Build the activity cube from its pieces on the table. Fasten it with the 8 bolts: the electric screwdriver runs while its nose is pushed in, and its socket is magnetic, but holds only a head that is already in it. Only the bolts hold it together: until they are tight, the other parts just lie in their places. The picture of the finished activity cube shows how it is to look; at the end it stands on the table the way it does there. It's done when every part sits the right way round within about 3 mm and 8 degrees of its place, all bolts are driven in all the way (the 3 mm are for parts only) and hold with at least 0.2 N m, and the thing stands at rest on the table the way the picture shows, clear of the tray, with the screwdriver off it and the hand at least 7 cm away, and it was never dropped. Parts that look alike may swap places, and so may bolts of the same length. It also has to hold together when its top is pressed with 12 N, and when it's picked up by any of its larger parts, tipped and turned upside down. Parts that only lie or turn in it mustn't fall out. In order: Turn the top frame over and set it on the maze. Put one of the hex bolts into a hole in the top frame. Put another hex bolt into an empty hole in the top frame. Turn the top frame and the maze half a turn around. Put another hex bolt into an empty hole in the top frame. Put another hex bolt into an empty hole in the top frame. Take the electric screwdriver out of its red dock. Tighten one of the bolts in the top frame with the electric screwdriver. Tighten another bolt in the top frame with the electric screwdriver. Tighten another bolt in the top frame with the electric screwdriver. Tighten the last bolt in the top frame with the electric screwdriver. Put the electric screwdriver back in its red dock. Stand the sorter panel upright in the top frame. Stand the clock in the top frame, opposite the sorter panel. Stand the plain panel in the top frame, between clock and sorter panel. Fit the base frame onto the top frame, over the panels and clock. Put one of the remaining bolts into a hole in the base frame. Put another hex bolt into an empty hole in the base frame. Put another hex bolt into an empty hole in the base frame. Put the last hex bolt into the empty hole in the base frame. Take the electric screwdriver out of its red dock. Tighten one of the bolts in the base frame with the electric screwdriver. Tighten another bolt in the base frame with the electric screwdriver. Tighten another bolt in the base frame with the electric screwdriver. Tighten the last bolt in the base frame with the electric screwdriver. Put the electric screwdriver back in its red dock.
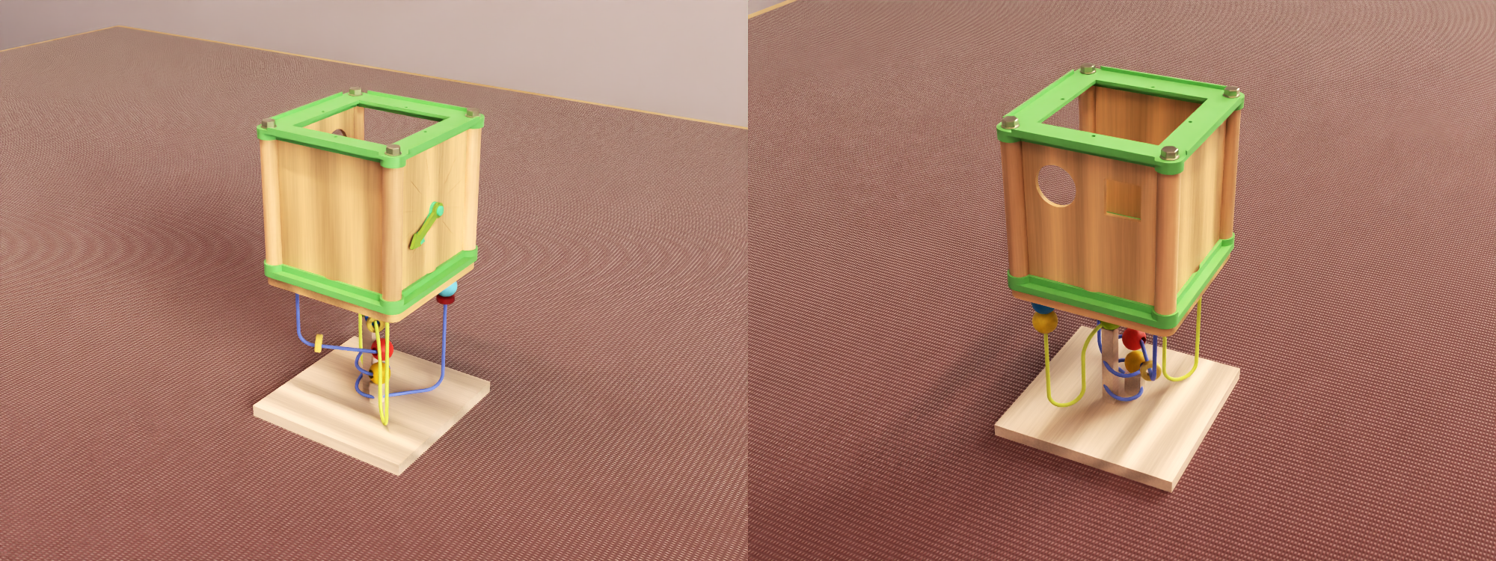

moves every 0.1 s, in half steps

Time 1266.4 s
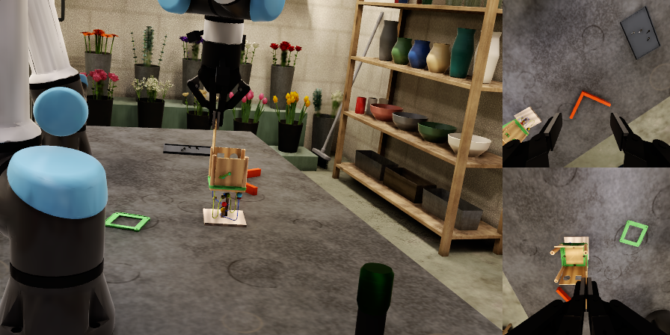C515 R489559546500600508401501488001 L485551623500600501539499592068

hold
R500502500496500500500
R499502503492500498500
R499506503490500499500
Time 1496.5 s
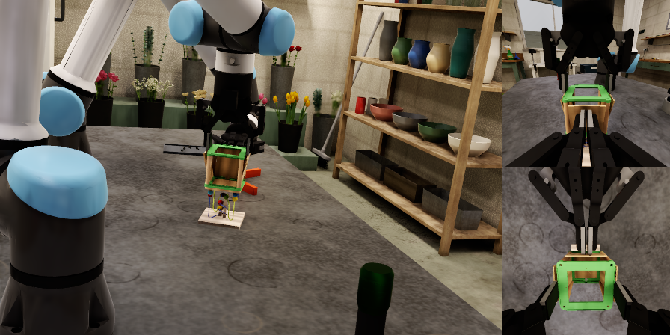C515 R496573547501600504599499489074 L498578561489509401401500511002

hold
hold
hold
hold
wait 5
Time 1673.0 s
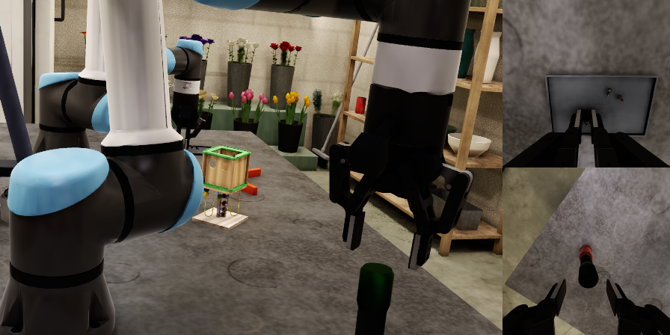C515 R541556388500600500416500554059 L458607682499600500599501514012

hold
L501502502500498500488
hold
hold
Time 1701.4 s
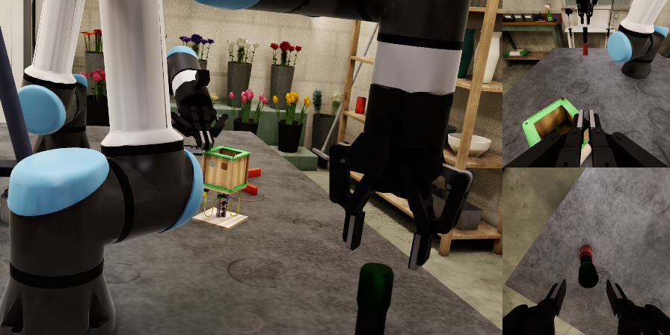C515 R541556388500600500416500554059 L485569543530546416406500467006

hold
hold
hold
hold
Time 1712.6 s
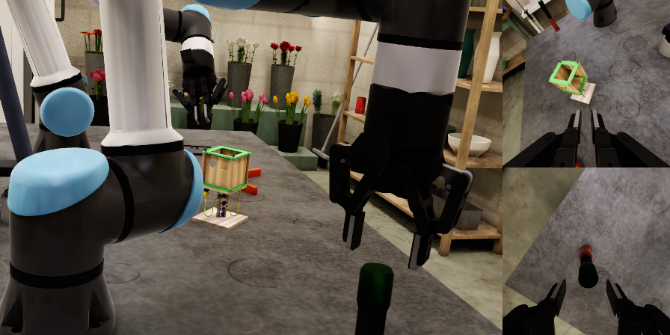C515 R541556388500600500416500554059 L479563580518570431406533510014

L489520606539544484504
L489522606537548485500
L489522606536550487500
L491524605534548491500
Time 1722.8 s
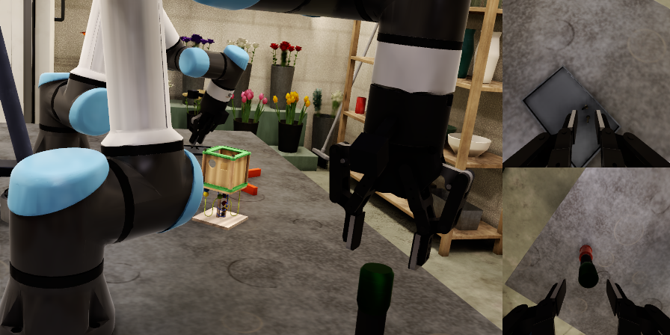C515 R541556388500600500416500554059 L468602691466591524558500581026

L499502503500504500500
L500504504500508500487
L498506505500510500500
L498508505500510500500
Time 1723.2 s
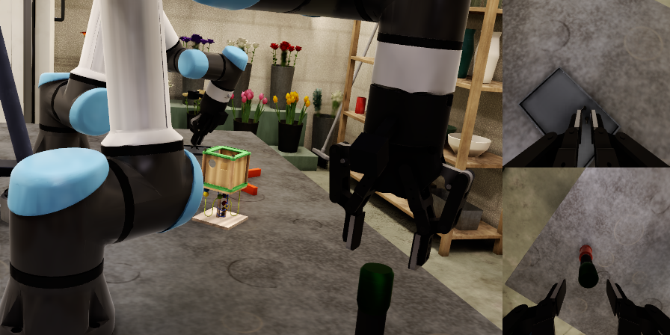C515 R541556388500600500416500554059 L468603692467591525562500578012

L497510504
L498510501
L499508498
L500506500
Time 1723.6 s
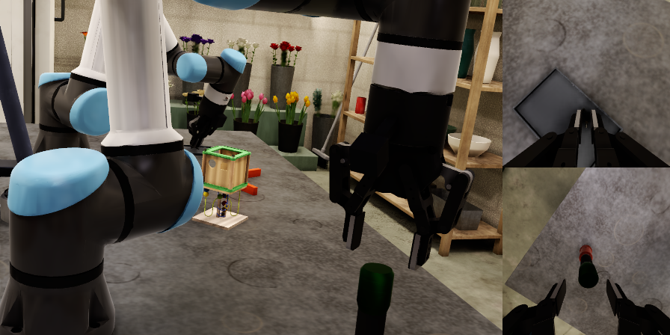C515 R541556388500600500416500554059 L468605692468591526564501577012

hold
hold
L500500500500500500488
hold
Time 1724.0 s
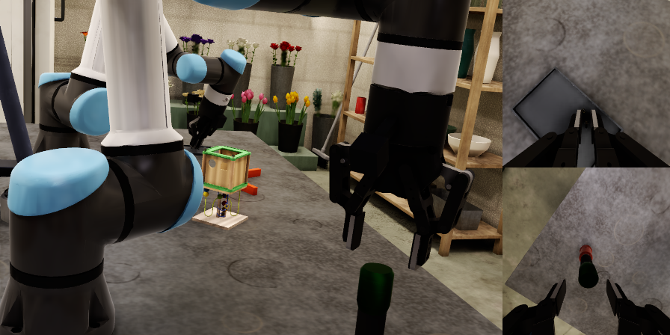C515 R541556388500600500416500554059 L468605692468591526564501577012

hold
hold
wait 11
L500498500
L500494500
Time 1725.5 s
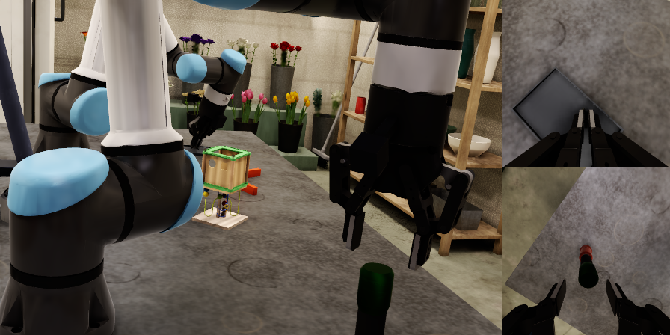C515 R541556388500600500416500554059 L468605692468591526564501577006

L499486498
L501474493500498500500
L504464486497494499500
L508458468491484500500
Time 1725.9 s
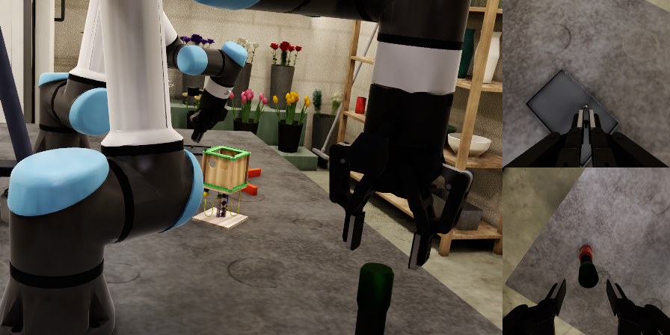C515 R541556388500600500416500554059 L468599690468592524561501579006

L511452449487474500500
L517450427481464503500
L521452413478456505500
L526456409476454506500
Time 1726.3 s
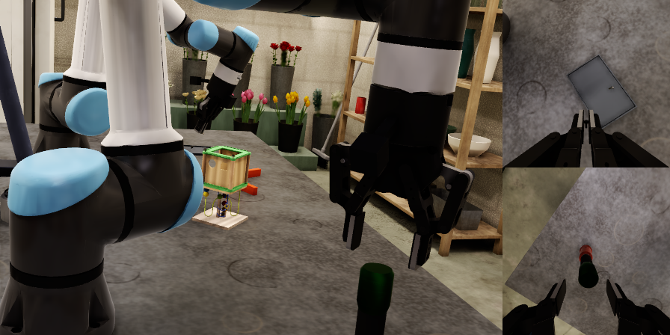C515 R541556388500600500416500554059 L471590676463593507542510590006

L529458407475454509500
L528456401475452513500
L524456401476454518500
L523458399475454520500
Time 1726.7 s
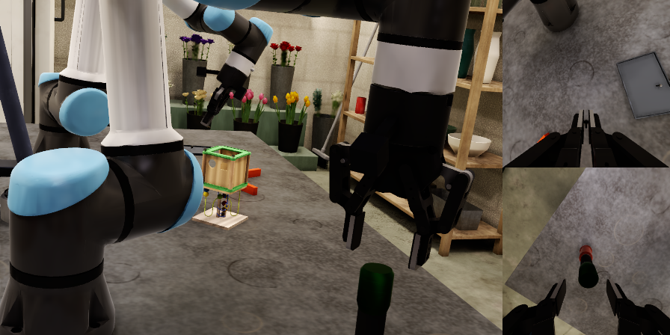C515 R541556388500600500416500554059 L477579653457587476504528596006

L525462400477456524500
L527462399478456526500
L526462402478458528500
L526466402479460532500
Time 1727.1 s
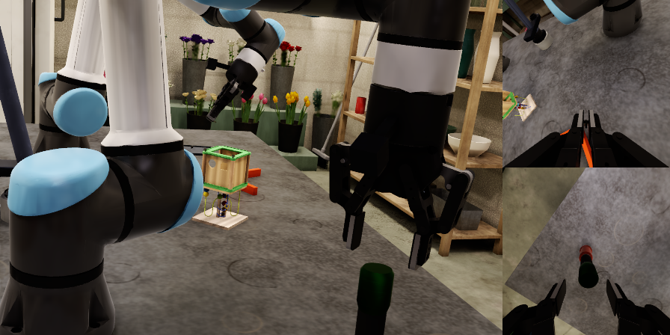C515 R541556388500600500416500554059 L482571631453574452469538587006

L525470400480462534500
L528470396479464536500
L530468395480466538500
L530470400479468541500
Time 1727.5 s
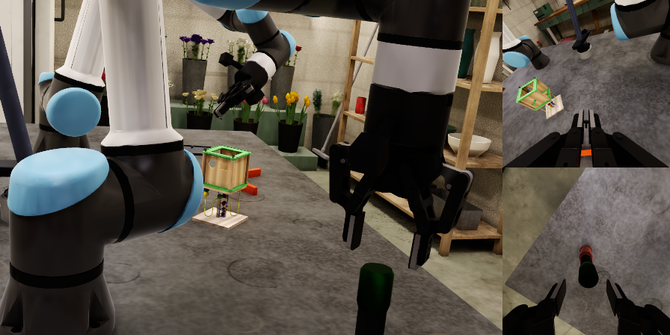C515 R541556388500600500416500554059 L488564609450553432439535571006

L530472400480470543500
L531476401480472543500
L529480402481476544500
L528482401480478547500
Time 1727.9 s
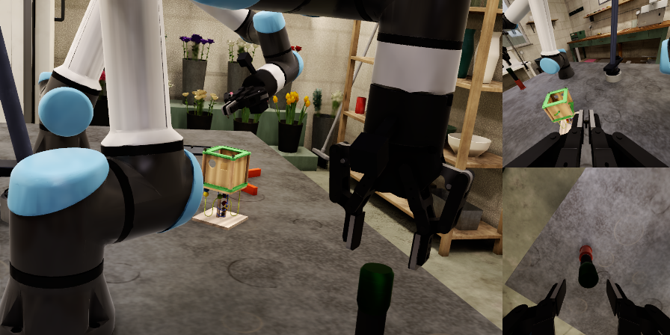C515 R541556388500600500416500554059 L494559588451528418419519555006

L525486403480482547500
L520494410482486539500
L512504421487490530500
L501516434491494521500
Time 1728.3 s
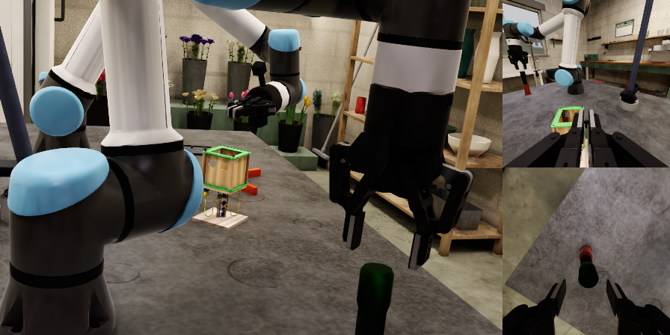C515 R541556388500600500416500554059 L497558570453507412412502547006

L489528447495496512500
L484530458
L484528466
L486522474
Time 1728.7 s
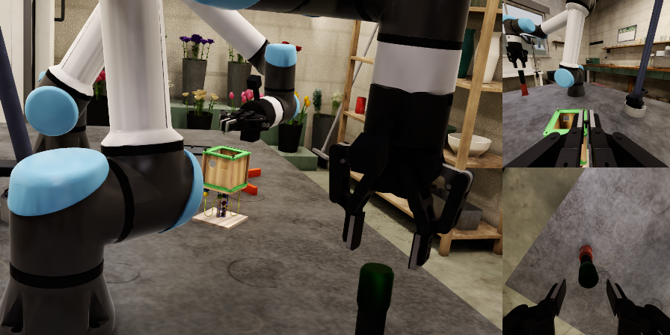C515 R541556388500600500416500554059 L494564561454504411411500546006

L490516482
hold
L499502498
hold
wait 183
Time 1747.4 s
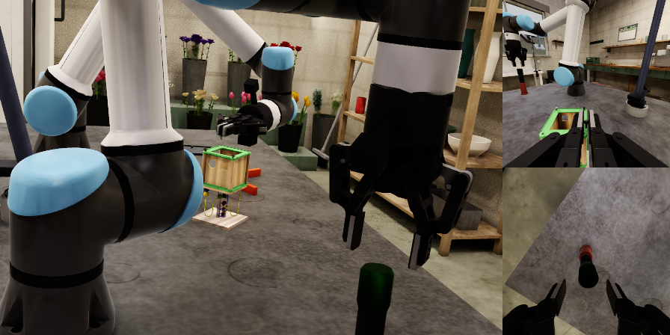C515 R541556388500600500416500554059 L493565559454504411411500546006

L502504499
L502506499
L501508497
L503510496
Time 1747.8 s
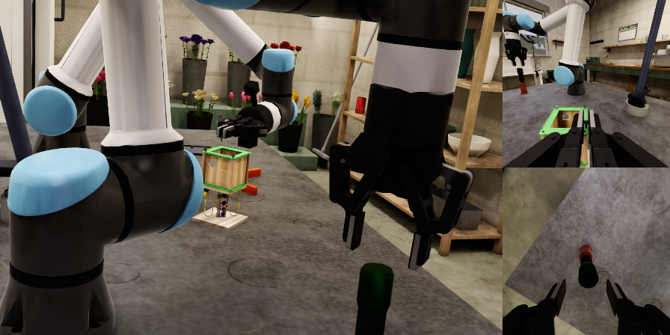C515 R541556388500600500416500554059 L493567559454504411411500546006

L504510498
L504508498
L502506499
L502504499
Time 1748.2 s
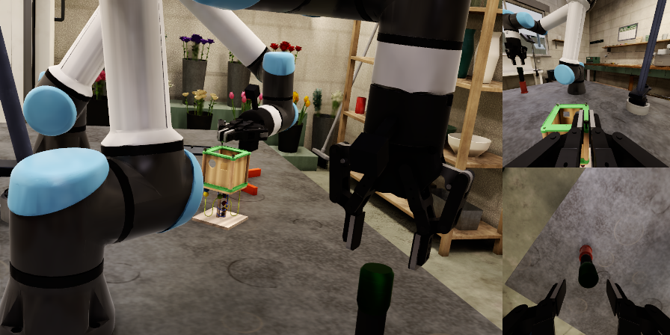C515 R541556388500600500416500554059 L494568559454504411411500546006

hold
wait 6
L500502500
hold
L500502500
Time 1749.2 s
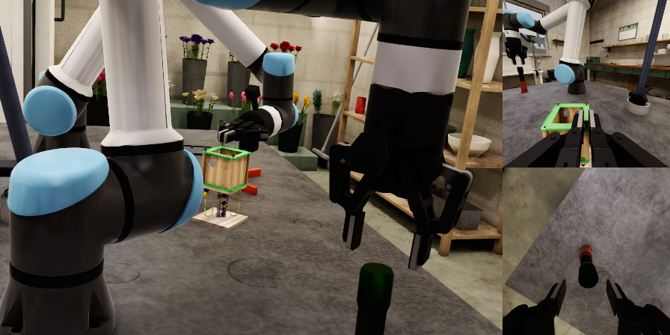C515 R541556388500600500416500554059 L494569559454504411411500546006

L500502500
L500504500
hold
L499504498
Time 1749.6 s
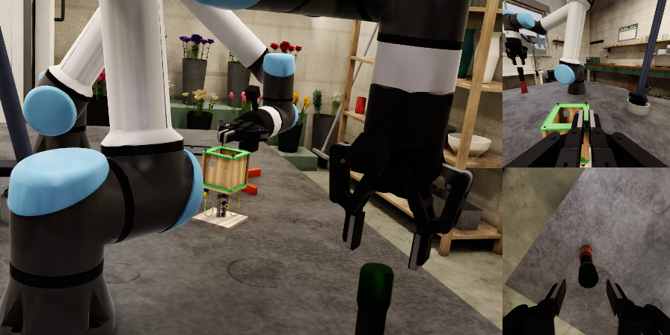C515 R541556388500600500416500554059 L494569559454504411411500546006

hold
L499502498
L498502496
hold
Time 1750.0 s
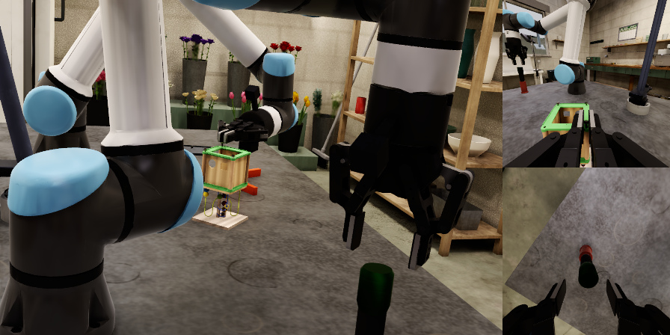C515 R541556388500600500416500554059 L494569558454504411411500546006

hold
L499502498
hold
hold
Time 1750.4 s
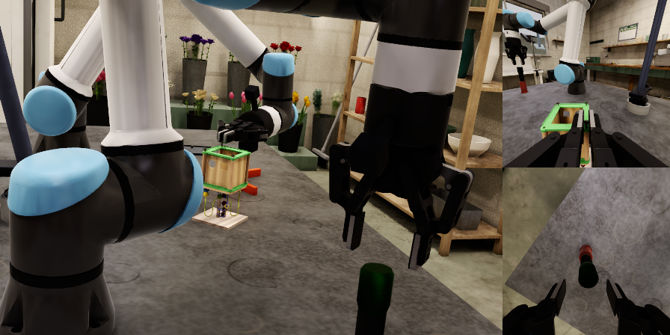C515 R541556388500600500416500554059 L494569558454504411411500546006

hold
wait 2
L500502500
hold
hold
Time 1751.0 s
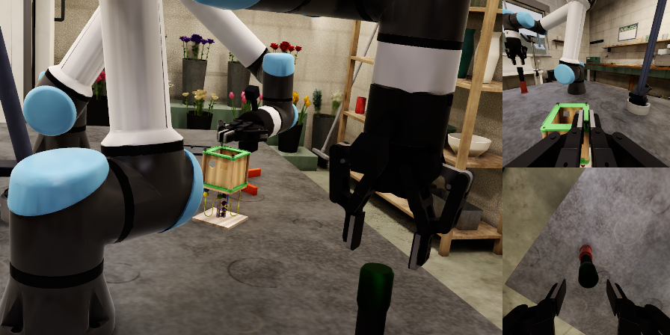C515 R541556388500600500416500554059 L494569558454504411411500546006

hold
hold
hold
hold
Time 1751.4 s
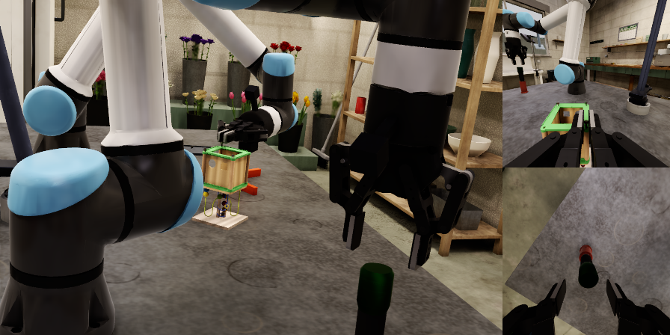C515 R541556388500600500416500554059 L494569558454504411411500546006

hold
hold
hold
hold
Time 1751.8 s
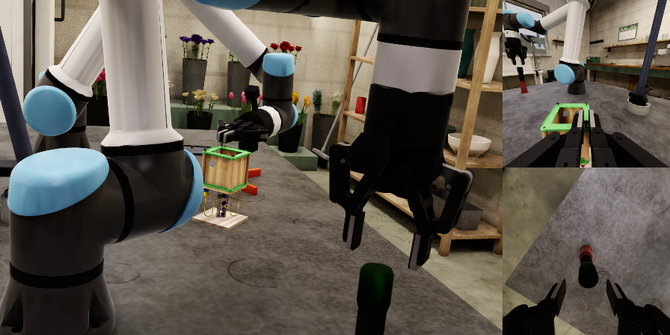C515 R541556388500600500416500554059 L494569558454504411411500546006

hold
hold
hold
hold
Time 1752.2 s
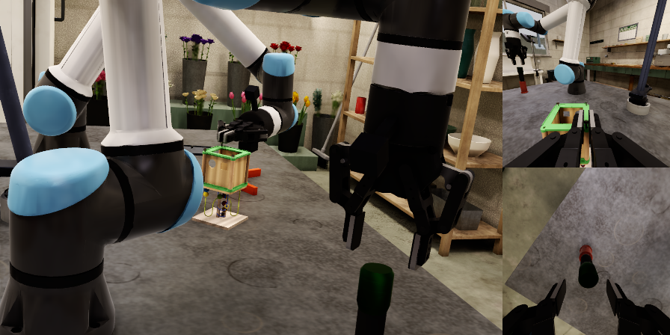C515 R541556388500600500416500554059 L494569558454504411411500546006

hold
hold
hold
hold
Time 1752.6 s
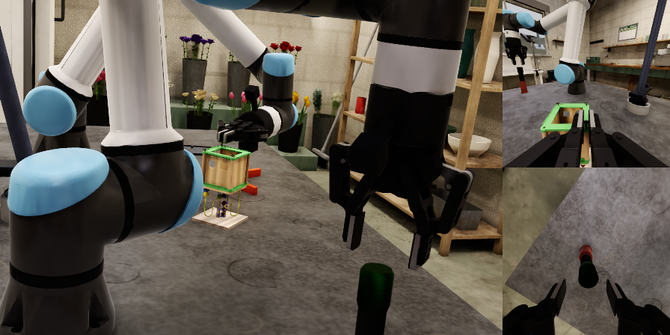C515 R541556388500600500416500554059 L494569558454504411411500546006

hold
hold
hold
hold
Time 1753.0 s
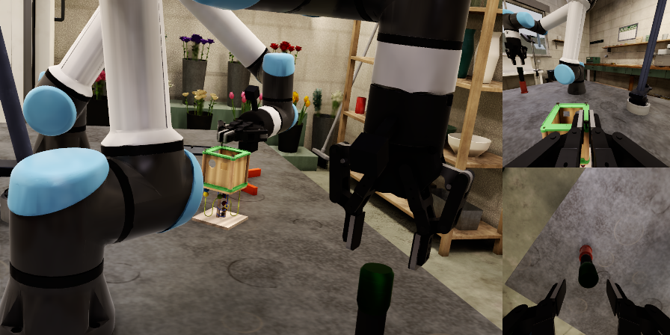C515 R541556388500600500416500554059 L494569558454504411411500546006

hold
hold
hold
hold
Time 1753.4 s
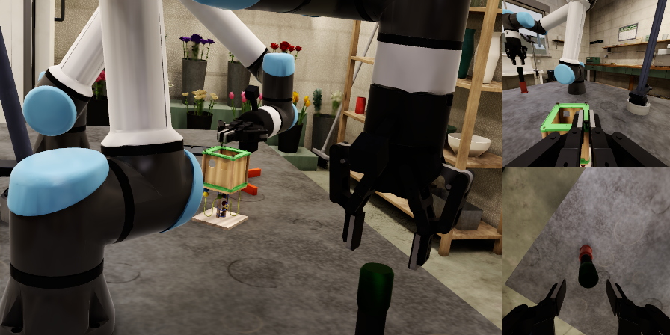C515 R541556388500600500416500554059 L494569558454504411411500546006

hold
hold
hold
hold
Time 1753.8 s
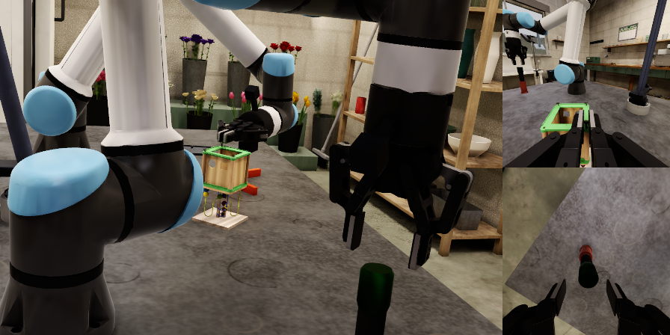C515 R541556388500600500416500554059 L494569558454504411411500546006

hold
hold
hold
hold
hold
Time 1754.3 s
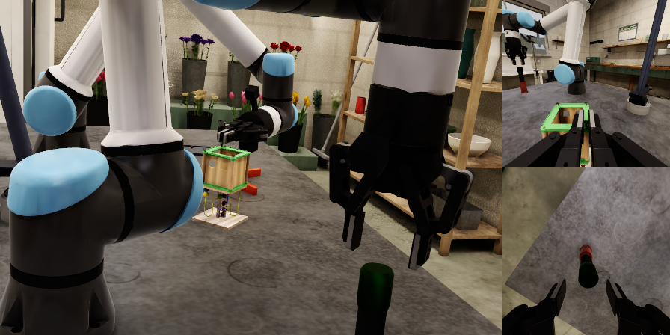C515 R541556388500600500416500554059 L494569558454504411411500546006

hold
hold
hold
hold
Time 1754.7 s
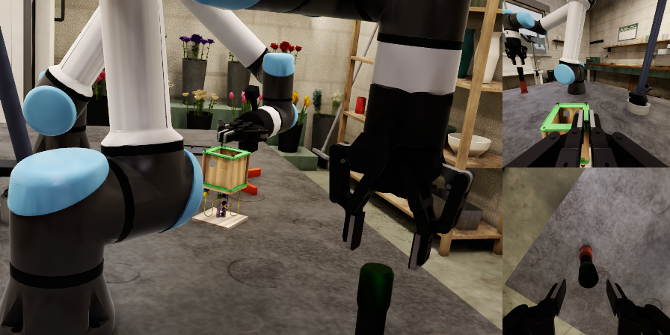C515 R541556388500600500416500554059 L494569558454504411411500546006

hold
hold
hold
hold
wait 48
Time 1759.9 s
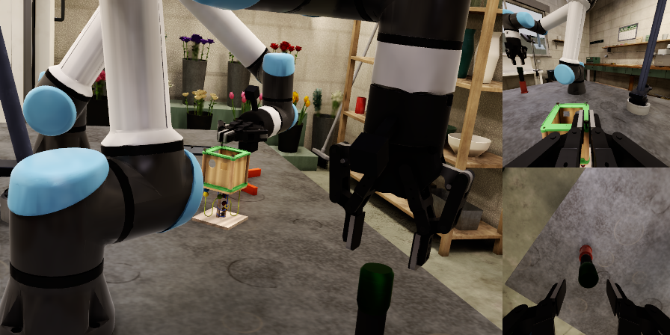C515 R541556388500600500416500554059 L494569558454504411411500546006

hold
hold
hold
hold
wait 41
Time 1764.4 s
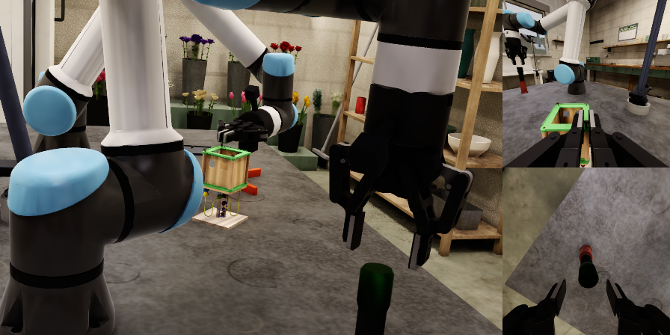C515 R541556388500600500416500554059 L494569558454504411411500546006

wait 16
L500500500
L501498502
hold
L500498500
